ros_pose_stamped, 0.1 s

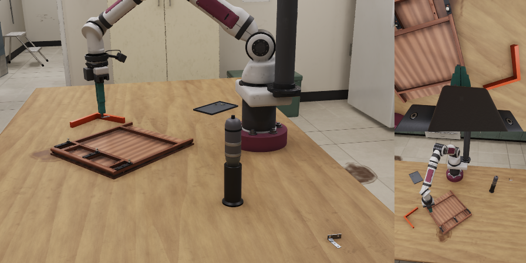R 465 -135 854, 0 -2 -100, 38 -92 2, 0. Camera 360 1285 1254, -13 -94 -33, -99 14 -2
pose: {position: {x: 0.4648, y: -0.1346, z: 0.8539}, orientation: {x: 0.981, y: 0.196, z: -0.003, w: 0.010}}
gripper: {position: 0.0000}

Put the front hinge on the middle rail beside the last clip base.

pose: {position: {x: 0.5001, y: -0.0905, z: 0.8499}, orientation: {x: 0.966, y: 0.260, z: 0.002, w: 0.011}}
